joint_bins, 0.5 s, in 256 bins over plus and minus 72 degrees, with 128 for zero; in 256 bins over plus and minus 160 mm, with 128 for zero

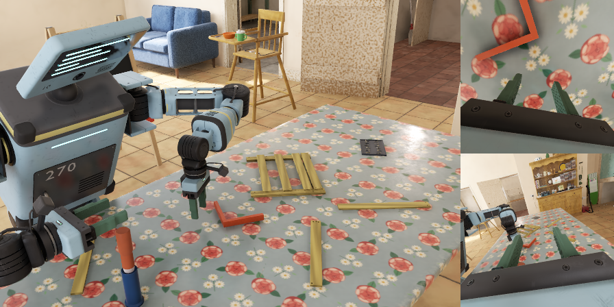R joints 102 47 -61 80 -22 62 -75, 592 -151 330, 0 100 0, 100 0 0, 58. L joints 117 58 -98 131 -99 83 103, 386 233 65, 0 0 -100, 47 -88 0, 58. Torso joints 362. Base. Camera 1319 -511 810, -66 62 -43, 70 71 -4

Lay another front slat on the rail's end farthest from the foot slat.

129 128 128 128 128 128 129 134 129 91 127 127 128 130 117 134 124 128 128 128
